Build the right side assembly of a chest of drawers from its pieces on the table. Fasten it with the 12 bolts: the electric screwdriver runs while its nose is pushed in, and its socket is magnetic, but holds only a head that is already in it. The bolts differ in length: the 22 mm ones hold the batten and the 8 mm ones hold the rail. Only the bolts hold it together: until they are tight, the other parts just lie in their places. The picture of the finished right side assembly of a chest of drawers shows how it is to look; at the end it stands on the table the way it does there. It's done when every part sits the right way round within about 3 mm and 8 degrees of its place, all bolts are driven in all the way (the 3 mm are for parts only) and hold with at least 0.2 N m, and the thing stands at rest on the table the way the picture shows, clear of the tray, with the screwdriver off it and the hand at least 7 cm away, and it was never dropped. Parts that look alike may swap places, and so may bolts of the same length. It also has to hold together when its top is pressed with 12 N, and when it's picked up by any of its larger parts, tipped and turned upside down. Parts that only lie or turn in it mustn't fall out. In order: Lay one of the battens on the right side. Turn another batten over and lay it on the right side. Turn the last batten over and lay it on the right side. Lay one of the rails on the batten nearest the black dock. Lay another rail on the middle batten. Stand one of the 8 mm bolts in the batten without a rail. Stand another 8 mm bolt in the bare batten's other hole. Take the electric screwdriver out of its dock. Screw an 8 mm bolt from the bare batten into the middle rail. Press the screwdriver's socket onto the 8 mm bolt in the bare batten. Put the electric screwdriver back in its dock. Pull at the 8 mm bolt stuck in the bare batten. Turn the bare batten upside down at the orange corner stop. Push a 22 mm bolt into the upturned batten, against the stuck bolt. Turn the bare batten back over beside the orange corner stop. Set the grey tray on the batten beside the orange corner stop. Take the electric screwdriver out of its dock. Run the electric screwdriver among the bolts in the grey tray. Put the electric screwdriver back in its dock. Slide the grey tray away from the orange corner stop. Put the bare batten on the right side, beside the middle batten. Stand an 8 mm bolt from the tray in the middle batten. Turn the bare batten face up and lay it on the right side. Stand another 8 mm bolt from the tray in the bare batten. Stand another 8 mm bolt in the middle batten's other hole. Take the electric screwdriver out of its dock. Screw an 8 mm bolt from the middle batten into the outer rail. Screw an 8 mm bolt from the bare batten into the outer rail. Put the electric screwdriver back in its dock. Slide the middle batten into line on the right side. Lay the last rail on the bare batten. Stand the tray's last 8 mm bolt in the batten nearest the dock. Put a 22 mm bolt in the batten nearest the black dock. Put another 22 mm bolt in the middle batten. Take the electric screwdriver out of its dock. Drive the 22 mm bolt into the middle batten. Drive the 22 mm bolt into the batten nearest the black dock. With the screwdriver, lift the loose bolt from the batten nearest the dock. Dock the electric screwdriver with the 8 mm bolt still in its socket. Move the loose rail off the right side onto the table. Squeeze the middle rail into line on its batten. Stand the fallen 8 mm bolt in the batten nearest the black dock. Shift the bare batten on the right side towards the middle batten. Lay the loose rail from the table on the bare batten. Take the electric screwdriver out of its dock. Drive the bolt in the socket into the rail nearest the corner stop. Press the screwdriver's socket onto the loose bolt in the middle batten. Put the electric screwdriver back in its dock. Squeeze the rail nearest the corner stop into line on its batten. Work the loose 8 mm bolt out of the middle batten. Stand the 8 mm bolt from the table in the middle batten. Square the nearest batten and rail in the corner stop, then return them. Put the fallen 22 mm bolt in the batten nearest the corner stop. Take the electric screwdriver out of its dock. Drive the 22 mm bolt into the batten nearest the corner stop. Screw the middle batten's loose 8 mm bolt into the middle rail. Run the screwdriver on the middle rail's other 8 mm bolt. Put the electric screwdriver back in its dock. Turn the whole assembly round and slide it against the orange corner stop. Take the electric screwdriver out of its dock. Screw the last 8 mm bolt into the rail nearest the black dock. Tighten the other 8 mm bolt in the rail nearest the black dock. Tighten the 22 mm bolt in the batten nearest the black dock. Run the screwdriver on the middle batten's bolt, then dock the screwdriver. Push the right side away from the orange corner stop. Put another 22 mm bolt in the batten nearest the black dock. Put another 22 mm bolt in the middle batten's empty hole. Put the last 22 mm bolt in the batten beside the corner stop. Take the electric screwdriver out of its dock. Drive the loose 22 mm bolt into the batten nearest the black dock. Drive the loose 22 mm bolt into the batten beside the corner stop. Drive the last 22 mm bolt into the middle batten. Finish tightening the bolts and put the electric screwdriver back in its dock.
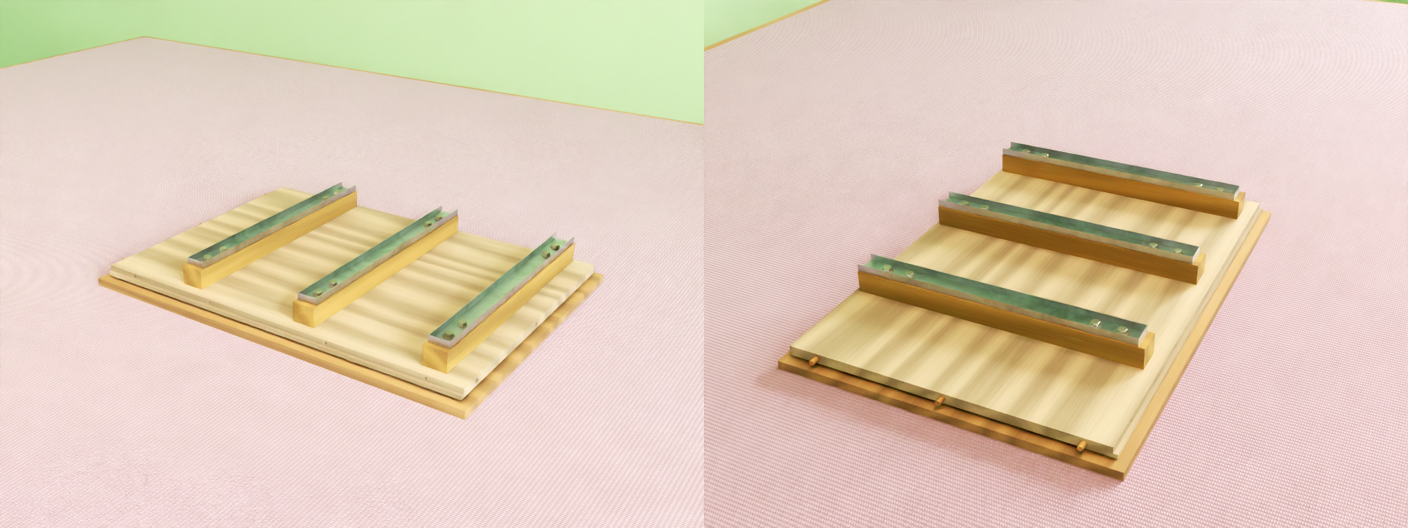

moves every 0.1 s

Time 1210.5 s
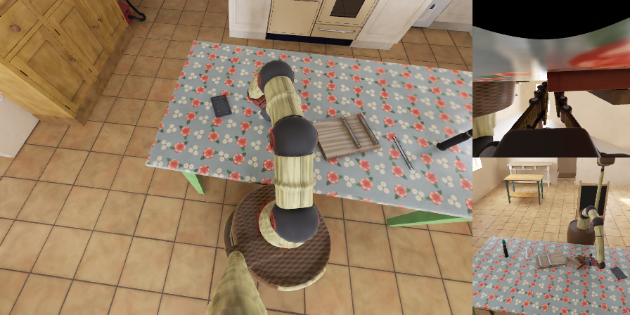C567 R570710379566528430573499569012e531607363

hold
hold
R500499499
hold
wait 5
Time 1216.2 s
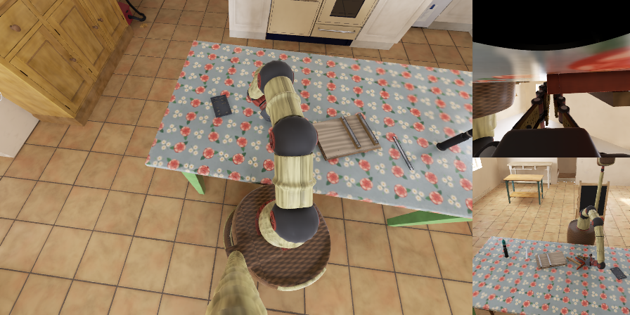C567 R570710379566528430573499569006e531607363

hold
hold
hold
hold
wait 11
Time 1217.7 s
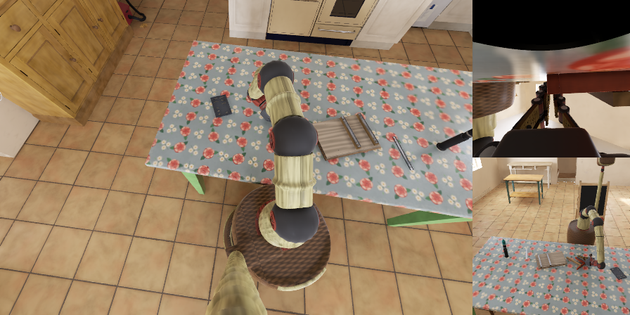C567 R570710379566528430573499569006e531607363

hold
hold
hold
hold
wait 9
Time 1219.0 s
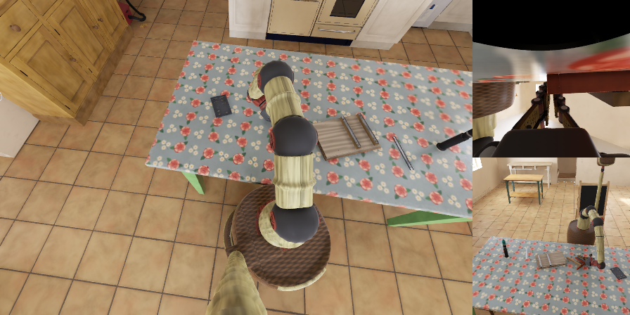C567 R570710379566528430573499569006e531607363

hold
hold
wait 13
R500497499
R500495499
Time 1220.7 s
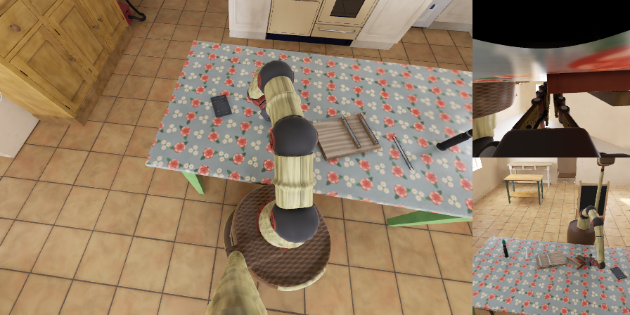C567 R570710379566528430573499569006e531607363

R500489499
R500484499
R499479499
R499476499
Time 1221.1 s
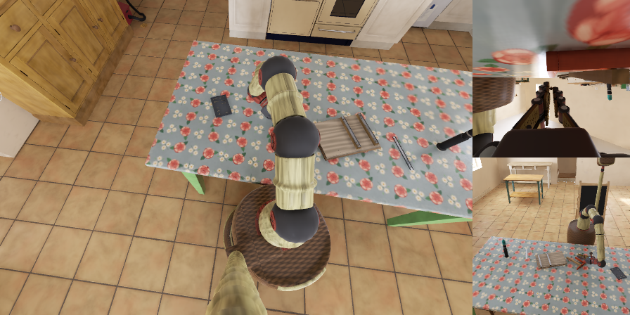C567 R570704379566529431573499569006e531602362

R499473500500501500500
R500472500500502501500
R501475502503505503500
R502480505506509505500
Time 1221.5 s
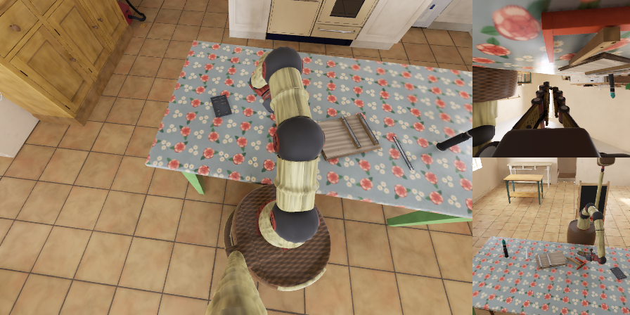C567 R570693380562533428576499565006e533593359

R502485508509515507500
R503490510513520510500
R504495511517523511500
R504497512520525510500
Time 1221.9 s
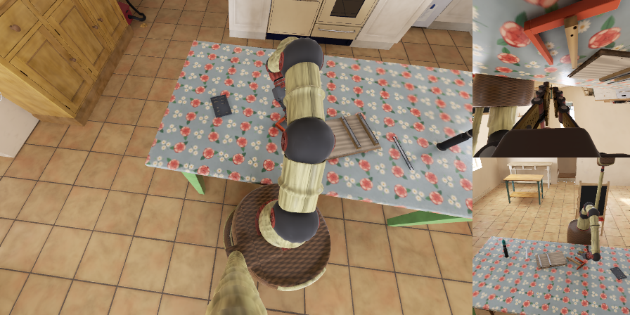C567 R571690384533555423592500540006e543586356

R503498512521526509500
R502498511522526508500
R501499510523526506500
R501498510524526503500
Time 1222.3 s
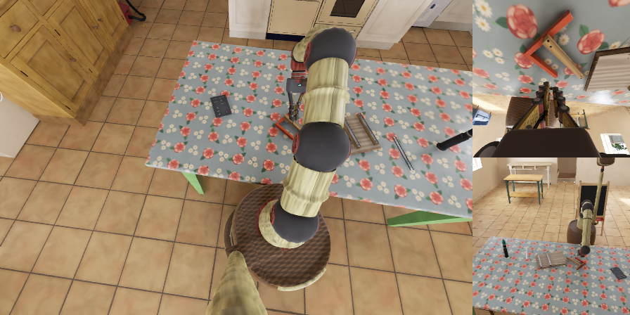C567 R572690390500579439600503504006e555576349

R500499510524526501500
R499500510524525500500
R499500509523525498500
R498500509523525495500
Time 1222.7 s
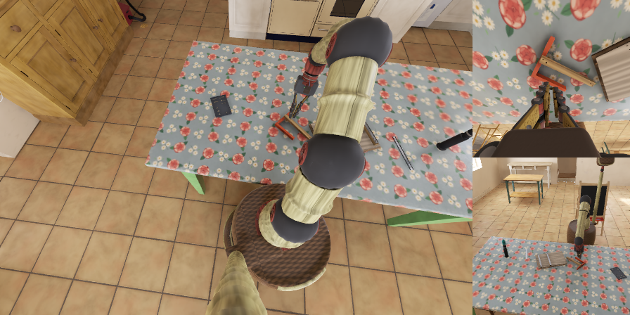C566 R572691395484595472595506468006e561562335

R498500509522525493500
R497500508522525492500
R496502508520524490500
R496503507518522489500
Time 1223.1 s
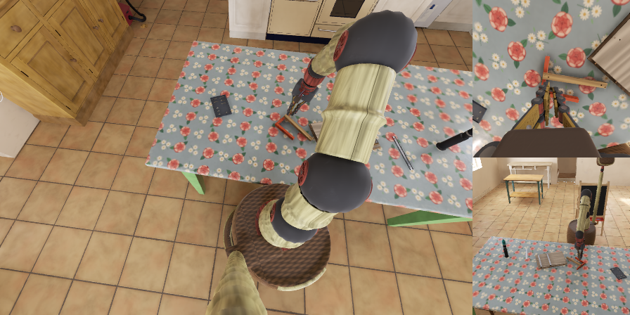C566 R571692399493600507579510439006e557552321

R496506507515518490500
R497509505511514491500
R497511503507509494500
R497510501504505497500
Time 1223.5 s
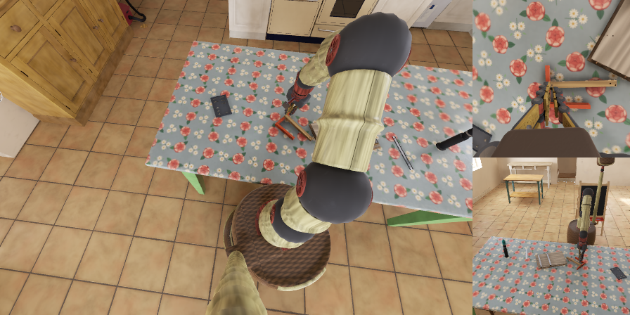C566 R570696402505598521568512427006e553551317

R498508499
R499506498
R499504498
hold
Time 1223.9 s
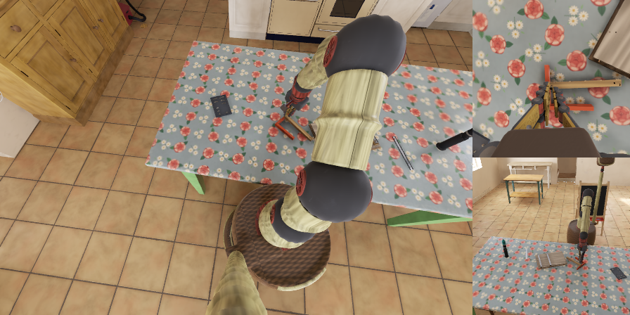C566 R570699402506597522567512427006e552552318

R499499499
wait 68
R500499499
hold
R500500499
R501500499
